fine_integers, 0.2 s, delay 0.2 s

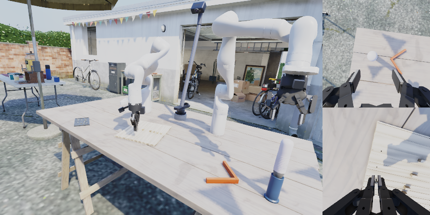R 513 3 81, -2 4 -100, -86 -52 0, 6. L 460 672 297, 34 5 -94, 14 -99 0, 71. Camera 1170 656 466, -78 -57 -27, -60 80 6
51314,348,8062,-27133,15342,638,636,45994,67230,29670,-30623,-2098,-5344,7059

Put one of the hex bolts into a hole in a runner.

50059,5721,7037,-26391,14980,2556,614,45995,67234,29668,-30631,-2099,-5349,7059
